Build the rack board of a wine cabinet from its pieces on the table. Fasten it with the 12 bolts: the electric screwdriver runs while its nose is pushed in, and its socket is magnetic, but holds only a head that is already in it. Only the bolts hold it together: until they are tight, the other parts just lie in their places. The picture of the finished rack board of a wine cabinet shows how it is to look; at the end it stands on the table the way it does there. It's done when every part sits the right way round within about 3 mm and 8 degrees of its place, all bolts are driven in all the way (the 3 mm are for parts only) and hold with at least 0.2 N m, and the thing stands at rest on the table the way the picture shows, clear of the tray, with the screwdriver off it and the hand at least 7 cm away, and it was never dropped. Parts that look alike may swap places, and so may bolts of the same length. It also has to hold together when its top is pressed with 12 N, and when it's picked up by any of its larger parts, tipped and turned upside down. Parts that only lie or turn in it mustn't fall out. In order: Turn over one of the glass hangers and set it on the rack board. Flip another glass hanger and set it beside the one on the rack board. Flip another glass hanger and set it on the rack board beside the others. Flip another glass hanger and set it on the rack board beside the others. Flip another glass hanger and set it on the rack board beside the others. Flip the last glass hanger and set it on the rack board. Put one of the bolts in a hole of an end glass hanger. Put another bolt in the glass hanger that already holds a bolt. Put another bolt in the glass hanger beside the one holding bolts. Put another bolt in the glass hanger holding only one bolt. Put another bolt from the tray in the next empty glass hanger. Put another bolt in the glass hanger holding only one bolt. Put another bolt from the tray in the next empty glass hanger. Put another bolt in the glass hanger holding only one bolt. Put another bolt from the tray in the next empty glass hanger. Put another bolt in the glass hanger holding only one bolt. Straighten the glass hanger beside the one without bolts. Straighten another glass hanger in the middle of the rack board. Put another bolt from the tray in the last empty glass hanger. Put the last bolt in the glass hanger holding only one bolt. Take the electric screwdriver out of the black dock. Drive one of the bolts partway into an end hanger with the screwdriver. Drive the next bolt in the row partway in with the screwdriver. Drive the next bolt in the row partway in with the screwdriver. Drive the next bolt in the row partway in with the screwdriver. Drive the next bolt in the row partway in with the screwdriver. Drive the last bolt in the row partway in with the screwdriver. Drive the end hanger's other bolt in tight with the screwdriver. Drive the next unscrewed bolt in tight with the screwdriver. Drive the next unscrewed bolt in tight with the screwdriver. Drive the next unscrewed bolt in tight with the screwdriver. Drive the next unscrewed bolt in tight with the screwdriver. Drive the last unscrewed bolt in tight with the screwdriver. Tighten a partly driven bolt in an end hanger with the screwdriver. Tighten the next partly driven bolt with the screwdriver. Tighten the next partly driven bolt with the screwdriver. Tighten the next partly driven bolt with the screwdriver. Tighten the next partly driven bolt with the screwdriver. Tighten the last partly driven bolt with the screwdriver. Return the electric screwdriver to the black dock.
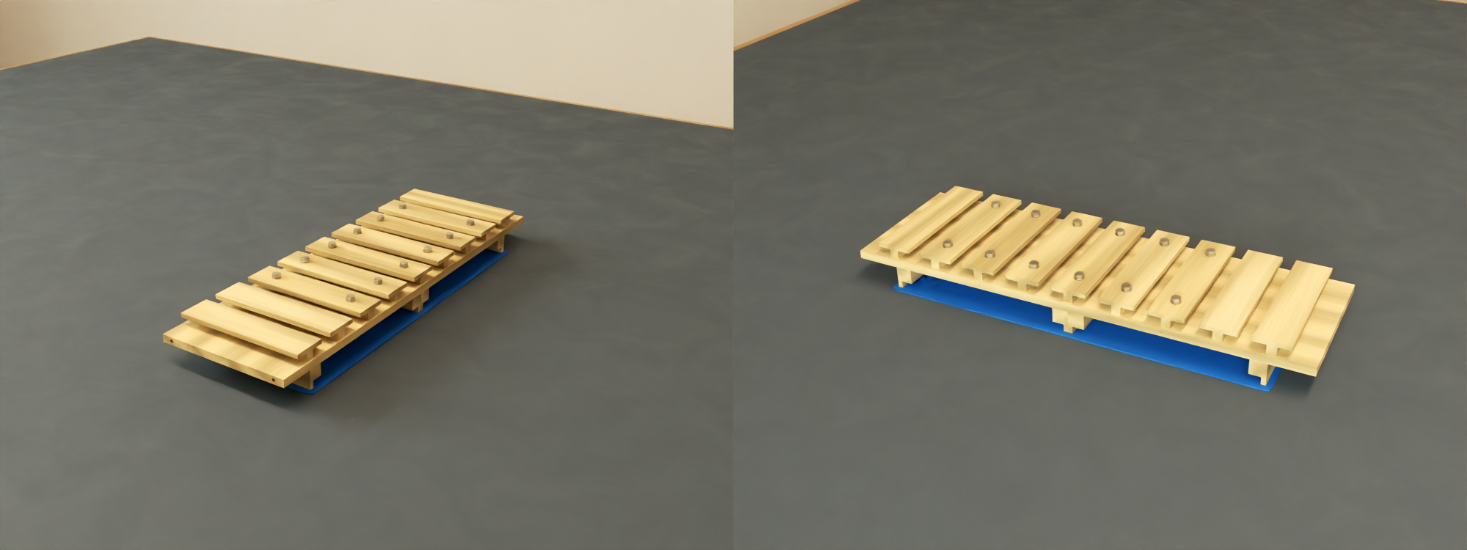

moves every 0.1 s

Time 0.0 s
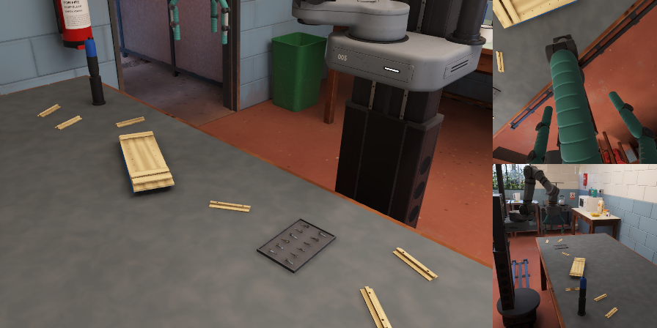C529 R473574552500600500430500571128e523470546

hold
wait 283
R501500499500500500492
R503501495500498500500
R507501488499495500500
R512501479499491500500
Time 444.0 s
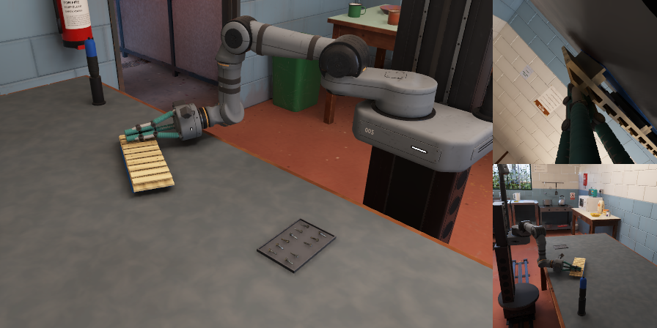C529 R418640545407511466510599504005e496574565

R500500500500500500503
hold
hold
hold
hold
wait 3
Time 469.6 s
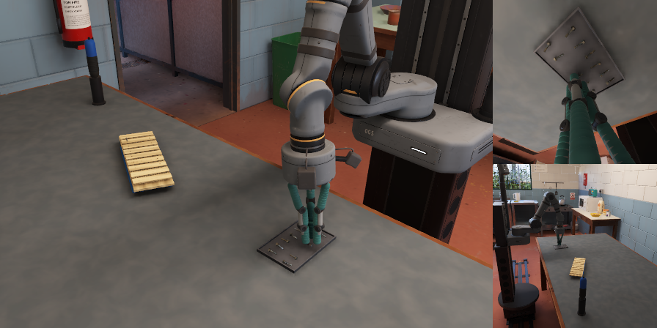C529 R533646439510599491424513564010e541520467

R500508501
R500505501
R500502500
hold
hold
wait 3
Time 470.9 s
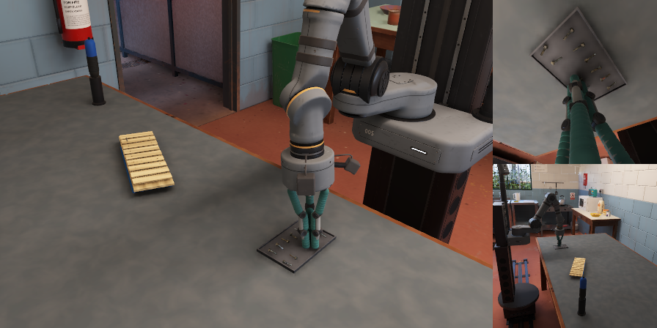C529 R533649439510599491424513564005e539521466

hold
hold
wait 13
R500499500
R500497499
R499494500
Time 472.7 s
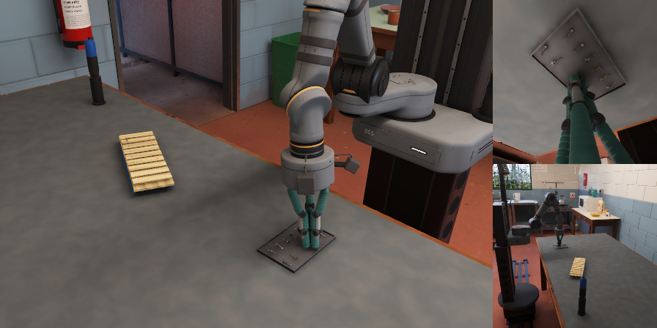C529 R533648439510599491424513564005e539521466

R498491502500501499500
R495489506499504498500
R488489514497507496500
R481491522495511495500
R473494529492515493500
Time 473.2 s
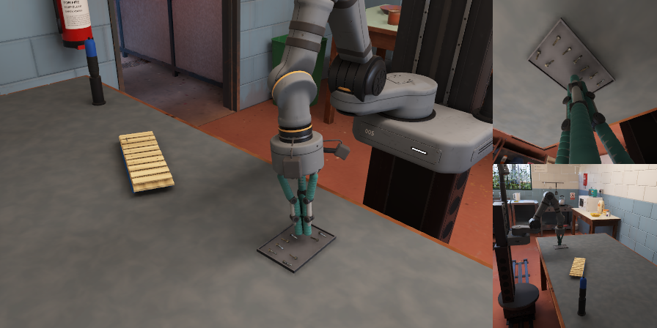C529 R528643445513598486432519570005e537518476

R469496534491518492500
R465496537489519492500
R464495538489520494500
R465495537488520494500
R467495536488520495500
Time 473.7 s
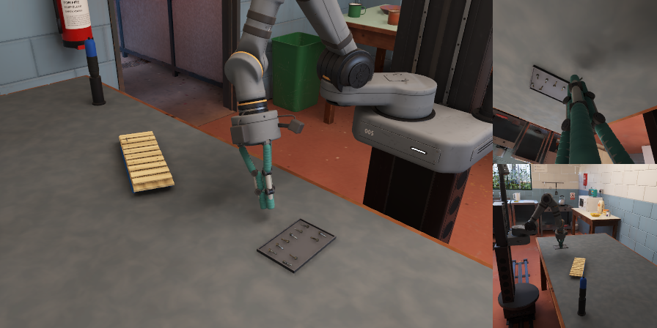C529 R510640464517591461463542583005e522520503

R466496537487520496500
R465496537487520497500
R465495536487521498500
R465494535487521499500
R467496536487520500500
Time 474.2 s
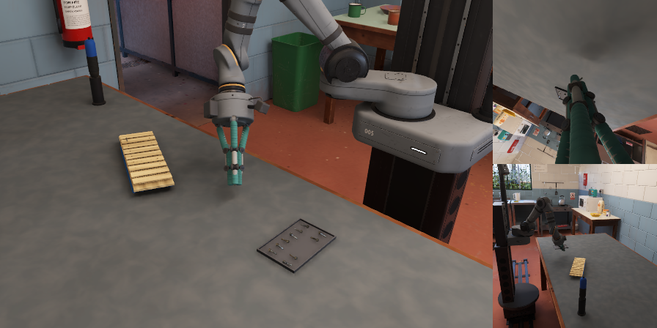C529 R491638483502578437497563578005e513526530

R468497538487520501500
R467498540487521502500
R467498541487521503500
R467497540488521504500
R468496538488520505500
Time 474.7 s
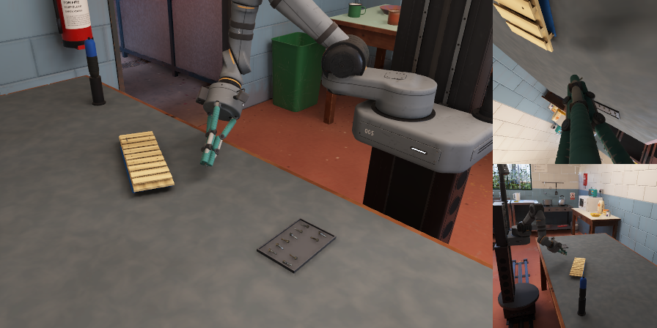C529 R474636504473560425520580556005e509535555

R467497537489520506500
R467498538489521507500
R468497538489521508500
R469496537490521508500
R468497536490521509500
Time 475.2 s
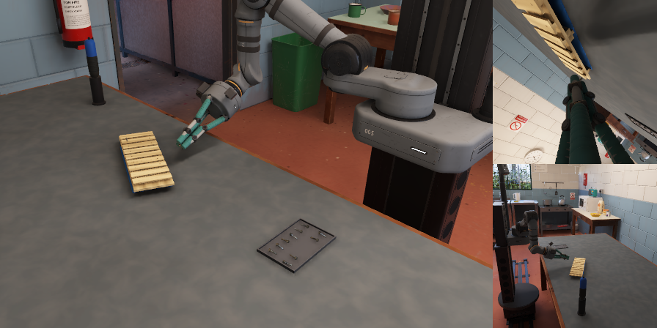C529 R456634525439539431525592529005e509547571

R467498535491520510500
R466497537492520511500
R467497536493520510500
R470500532494519510500
R475504526495516509500
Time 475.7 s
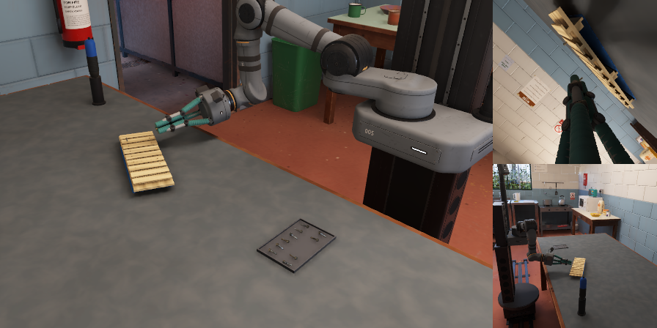C529 R439633545412516454514599508005e505562577

R482509519497512507500
R489512511498508505500
R494513504499505502500
R497512499
R499507498500500500500
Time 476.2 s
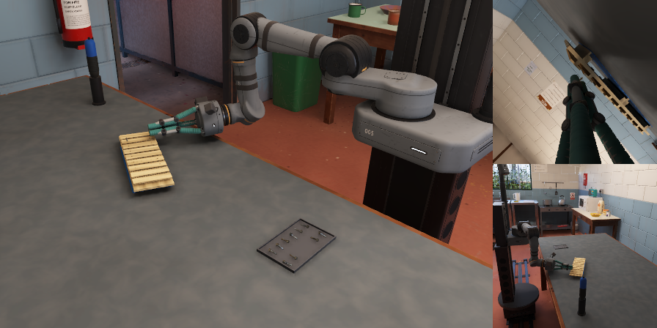C529 R433639551406507467507600503005e502575576

R499503499
hold
hold
R500500499
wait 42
R500501500
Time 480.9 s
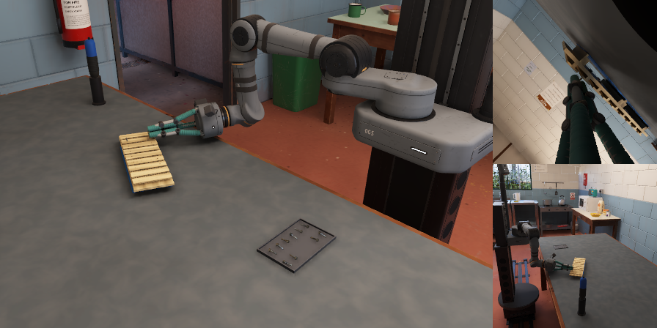C529 R433640550406507466507600503005e502576576

R500502500
R500502500
hold
hold
hold
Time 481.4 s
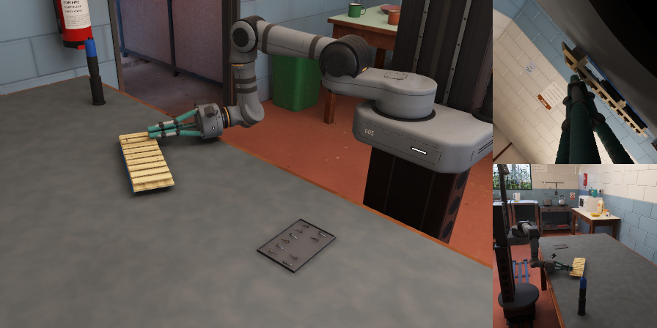C529 R433640550406507466506600503005e502576576

hold
hold
hold
hold
hold
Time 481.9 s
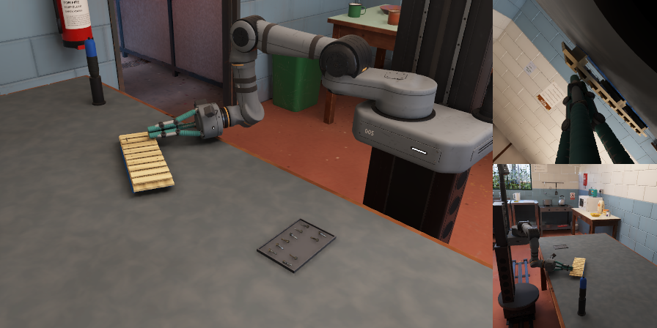C529 R433640550406507466507600503005e502576576

hold
hold
hold
hold
hold
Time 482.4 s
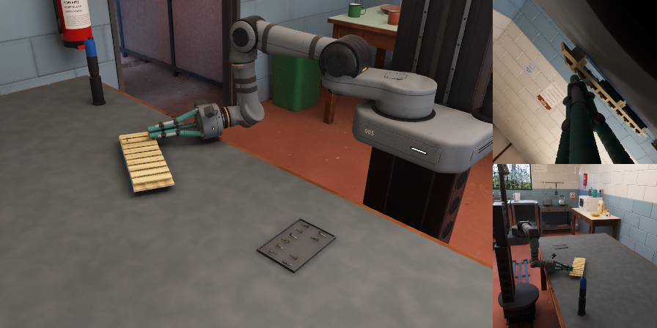C529 R433640550406507466507600503005e502576576

hold
hold
hold
hold
R500498500
R500497500
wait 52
R500501500
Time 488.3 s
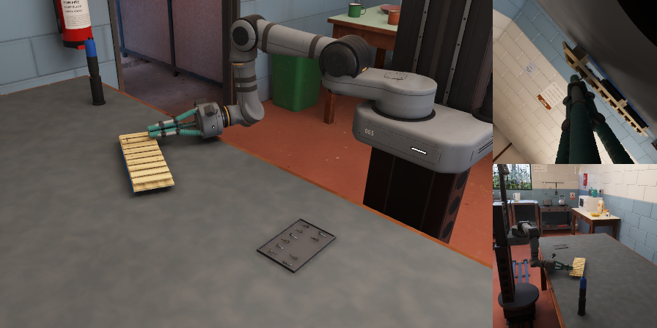C529 R433640550406507466507600503005e502575576

R500502500
R500503500
hold
R500500500
hold
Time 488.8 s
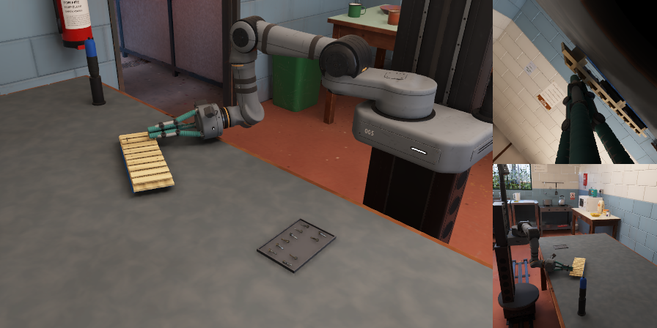C529 R433640550406507466507600503005e502576576

hold
hold
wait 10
R500500500500500500514
R500500500500500500503
hold
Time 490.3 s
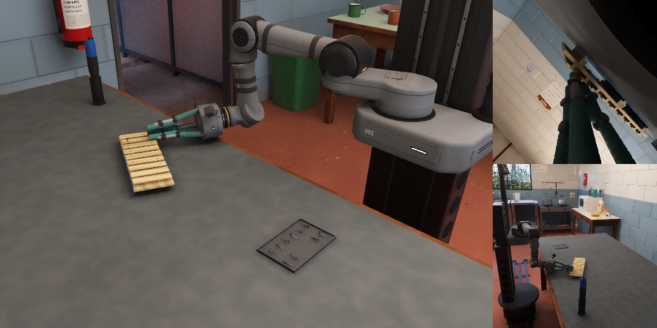C529 R433640550406507466507600503014e502576576

hold
hold
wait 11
R500499500
hold
hold
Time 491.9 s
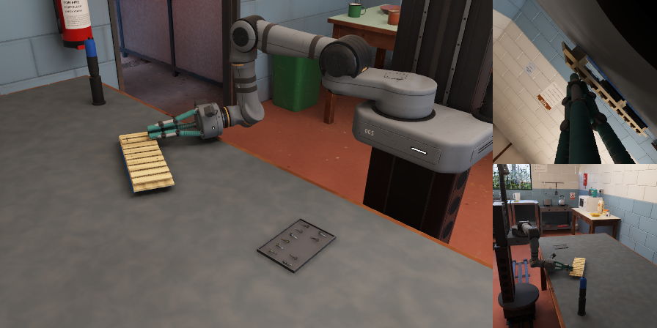C529 R433640550406507466507600503010e502576576

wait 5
R500500500500500500503
hold
hold
hold
hold
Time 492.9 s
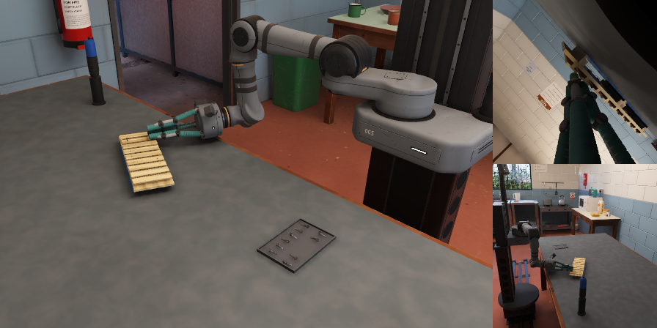C529 R433640550406507466507600503013e502576576

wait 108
R500499500
R500496500
R502493497500499499500
R506491492501497498503
R511490485502493495503
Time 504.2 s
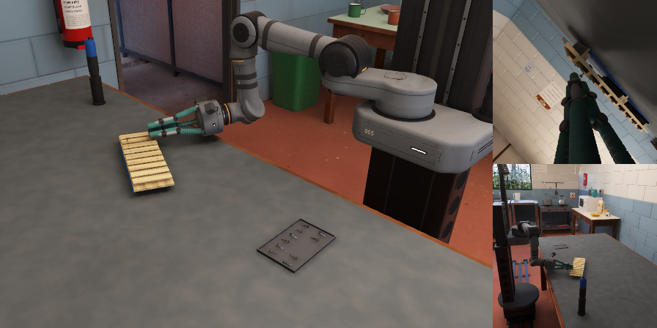C529 R434638549407509465508600504013e502572575

R516491478503490493503
R522494471504486491495
R526498465505483490500
R529499464507482490500
R530498464508482490500
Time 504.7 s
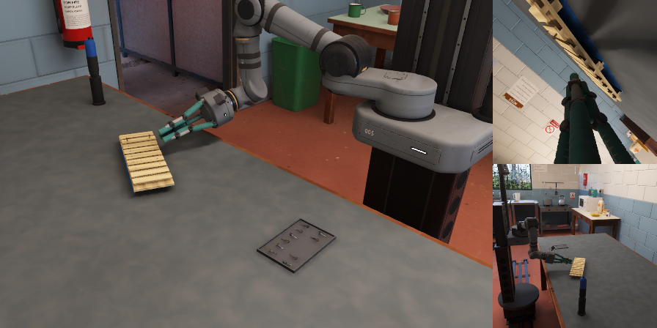C529 R446635533421527444522596516011e506556573

R531498462508481490500
R532499459509481490500
R532499457510482491500
R531500458510482492500
R531501459511481492500
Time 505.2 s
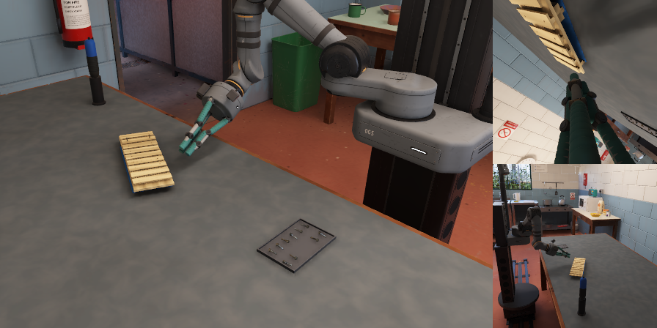C529 R463634511449549430528587541011e508539560

R531501459511481493500
R531501459512482494500
R529500459512482494500
R527499459512482495500
R527499458513481496500
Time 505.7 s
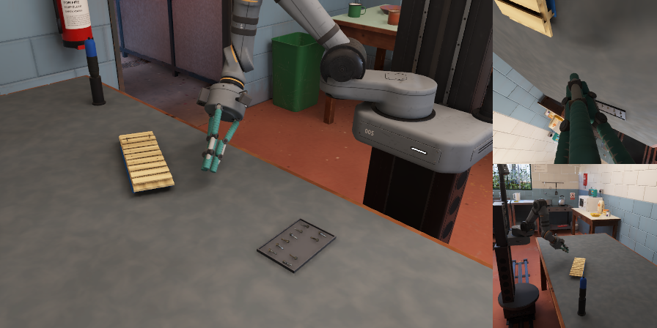C529 R479634490480569431519572567011e512527537

R529500458513482497500
R531501459513482498500
R532501459512482499500
R531500457513482500500e520491456
R531499457513482501500
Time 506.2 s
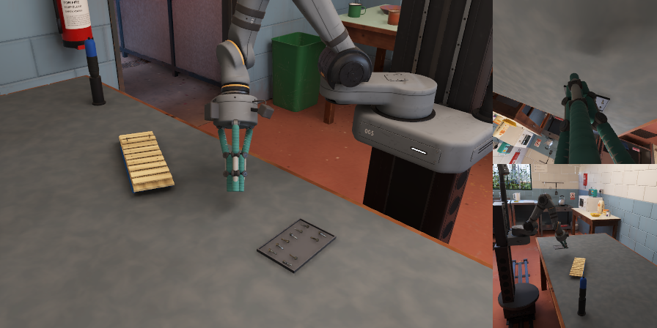C529 R495635467503585447495553585011e521520512

R530499458513482502500
R529499459512483502500
R529500459512483503500
R529499461512483504500
R530498461512482505500
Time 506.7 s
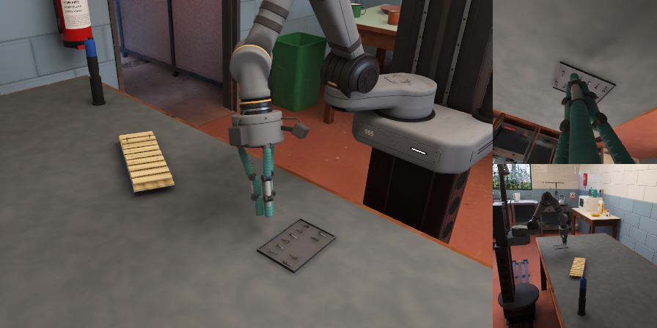C529 R511634445511595471464531588011e532517488

R529498463511483505500
R528500467510486505500
R522500476507489504500
R515500484505493503500
R507499492502496502500
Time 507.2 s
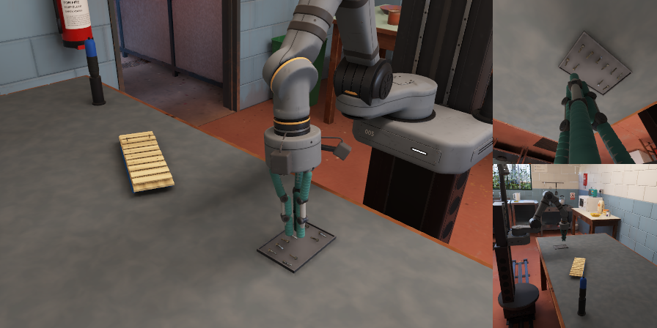C529 R524634430508599489442514580011e543518470

R503500497
hold
R500500500
hold
hold
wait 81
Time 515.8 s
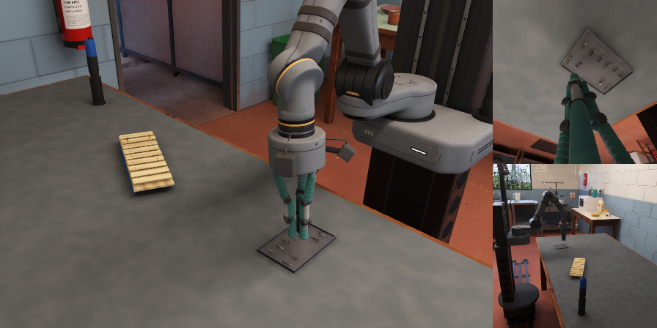C529 R525634429508599489440513579011e544518469

R500503500
R499513501500501500500
R498522502
R497527502500502500500
R498524502
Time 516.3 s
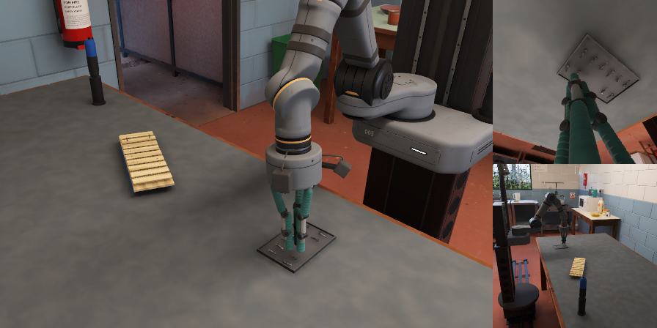C529 R524643430508599490442513581011e540521465

R499514501
hold
hold
hold
hold
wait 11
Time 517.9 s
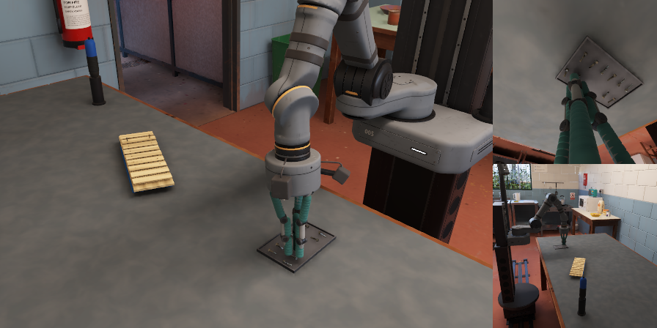C529 R524645430508599489442513581011e538523464

R500502500
R500504500
R501505499
R501505498
R501505498
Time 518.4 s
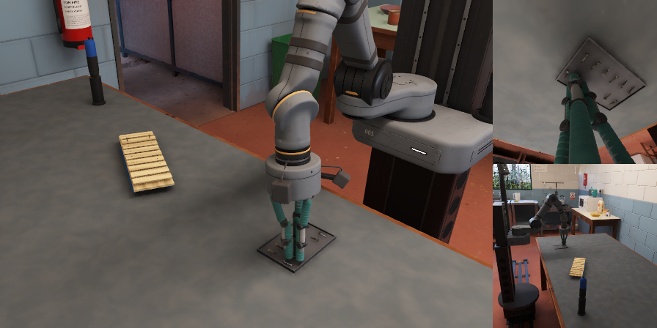C529 R524647429508599489442513581011e537524462

R500504499
R500503500
R500501500
hold
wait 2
R500500500501500500490
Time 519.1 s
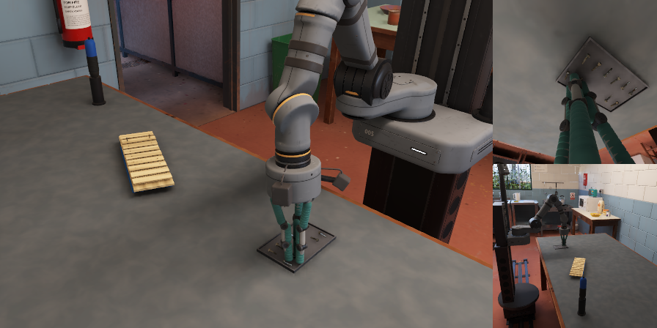C529 R524648429508599489442513581011e537525461

hold
hold
hold
hold
hold
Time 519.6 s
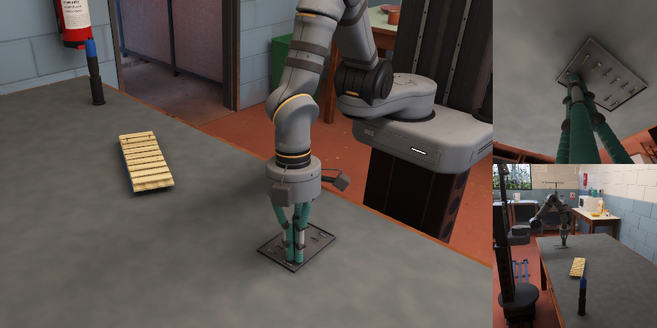C529 R524648429508599490442512581005e537525461

hold
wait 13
R500499500
R500497500
R500494501499501500500
R498490503499501499500
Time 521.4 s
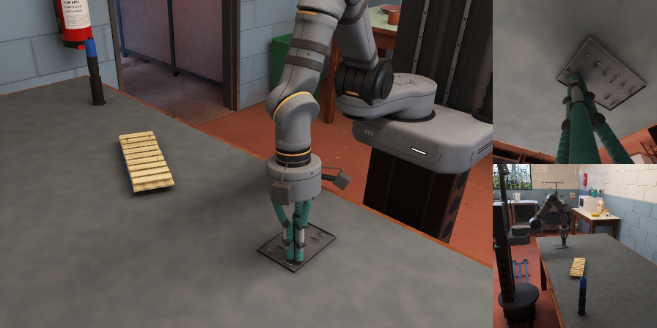C529 R524647429507599490443513581005e538524462

R494488507498503498500
R487487514496506497500
R480489522494510496500
R472492529491514495500
R468496534489516494500
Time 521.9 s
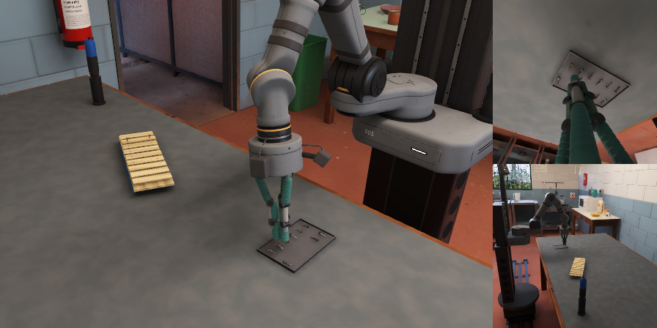C529 R516641438511597479456523587005e532521476

R467497536488517495500
R466496537488518496500
R466496537487518497500
R464496537487517497500
R464495538487517498500
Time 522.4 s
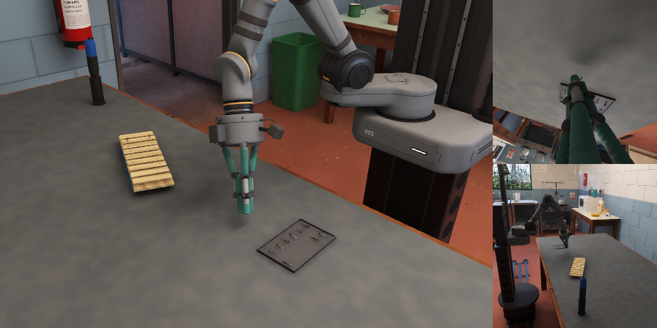C529 R497639458507589454487546588005e519522502

R464495538487518499500
R465496538486518501500
R465497537486518502500
R465496535487518502500
R465495533488518503500
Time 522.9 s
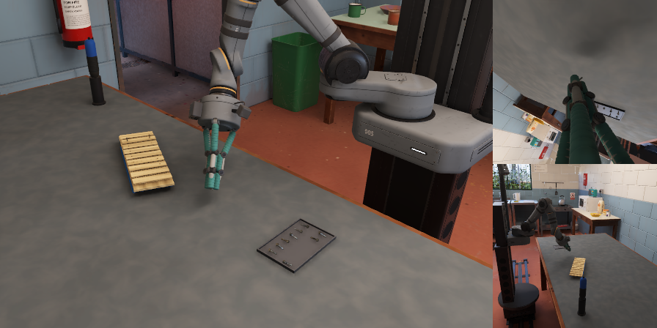C529 R478637478488574434514567573005e510528526

R464496535488518504500
R464497536487518504500
R465498537487518505500
R465498537488518506500
R466497537489518507500
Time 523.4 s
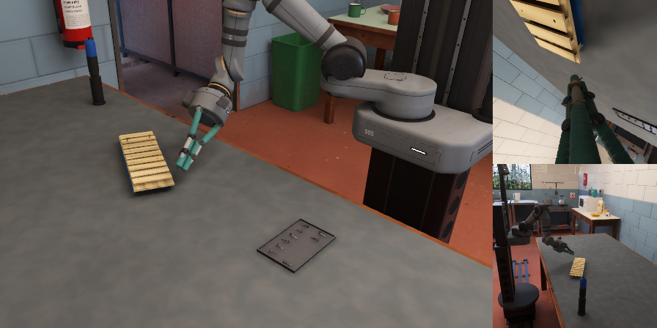C529 R459635497459556428528583548005e505537546

R466497536490518508500
R467498535490519509500
R467498534490518509500
R465496535491518509500
R464495535492518510500
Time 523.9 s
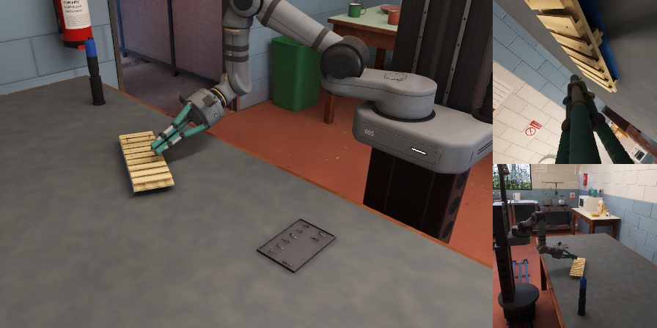C529 R441633517429534438526594522005e501550559

R466497535493519511500
R467500534493518511500
R470502531494516510500
R475505526495514509500
R481509518497511507500
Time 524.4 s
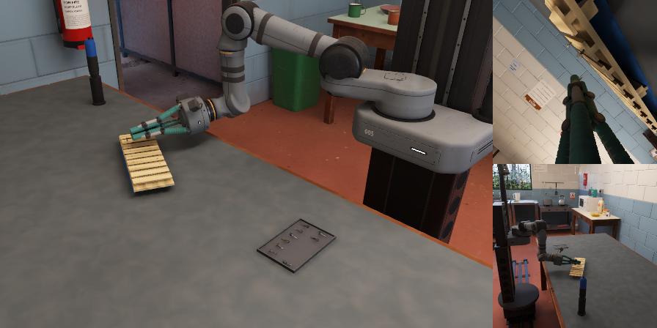C529 R424634534409513460512599505005e496566562

R488512511498507504500
R494513504499503502500
R498511500
R500507498
hold
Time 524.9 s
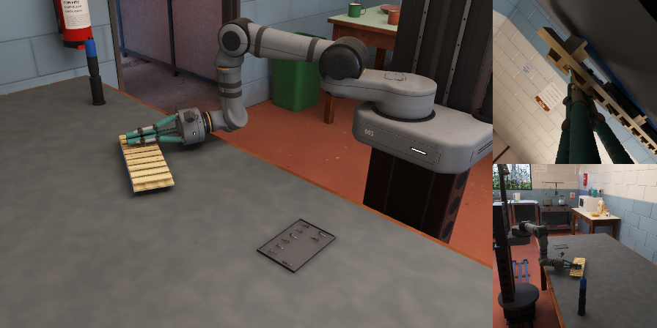C529 R421639538406508466507600502005e494575561

R501501499
hold
hold
hold
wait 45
R500500500501500498500
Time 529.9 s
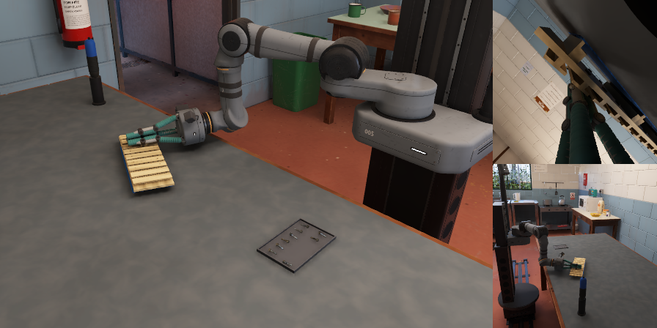C529 R421640537407508466508600502005e494575561

R500500500501500497500
hold
hold
R499500500
hold
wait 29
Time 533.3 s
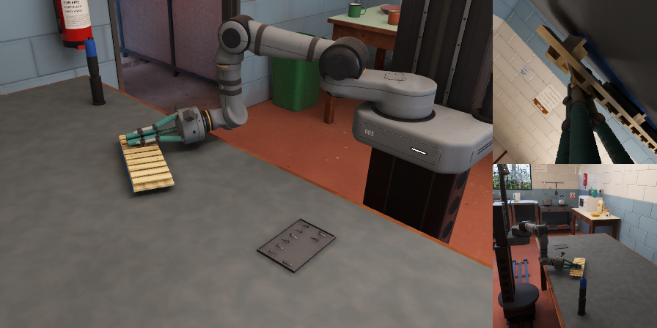C529 R421639537407511466510599503005e494573561

R501500500501500501500
R501500499501500502500
hold
hold
hold
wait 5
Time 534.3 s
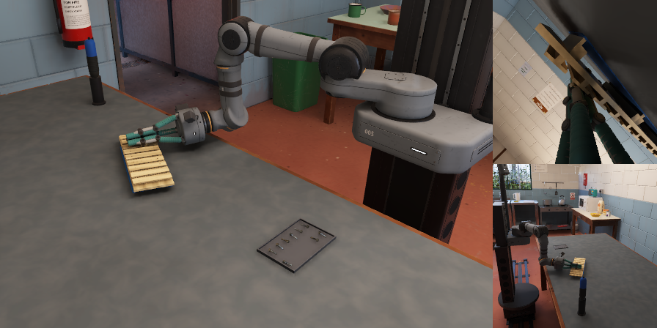C529 R421640537407509466509600504005e494574561

hold
hold
hold
hold
hold
hold
hold
hold
hold
hold
hold
hold
hold
hold
hold
hold
hold
hold
hold
hold
hold
hold
hold
hold
hold
hold
R500500501
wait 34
R500501500
R500503500
hold
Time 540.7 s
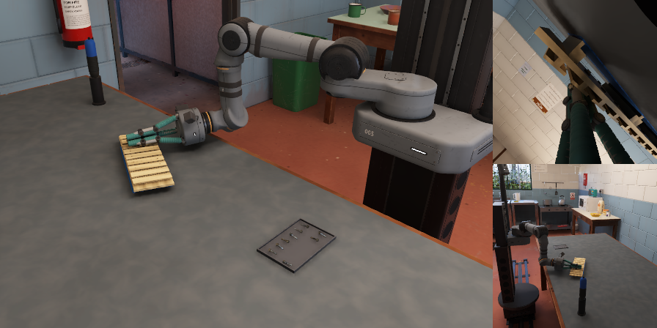C529 R421640537407509466508600504005e494574561

hold
hold
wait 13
R500500500500500500514
R500500500500500500503
hold
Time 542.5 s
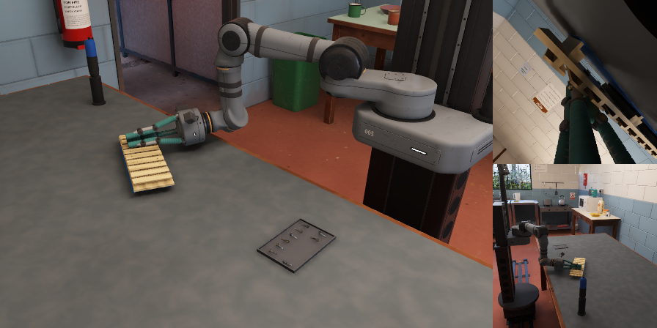C529 R421640537407509466509600504009e494575561

hold
hold
hold
hold
hold
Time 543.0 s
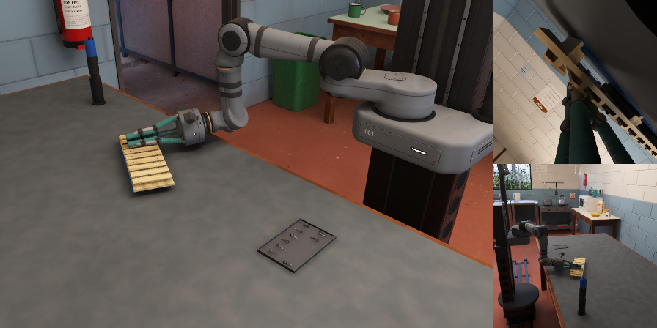C529 R421640537407509466508600504009e494575561

hold
hold
hold
hold
hold
